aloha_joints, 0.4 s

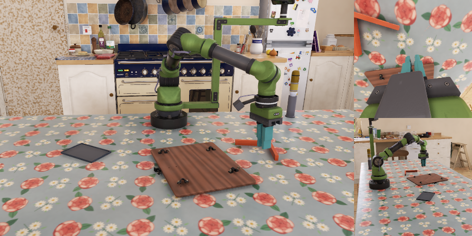R joints 0 55 54 74 -67 82 -75, 461 265 85, 2 5 -100, 96 27 3, 12. Camera 1259 -83 433, -95 9 -31, 9 100 1
[0.001, 0.965, 0.935, 1.284, -1.164, 1.431, -1.315, 0.13]

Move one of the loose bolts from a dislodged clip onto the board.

[0.079, 0.986, 0.874, 1.259, -1.160, 1.441, -1.402, 0.13]
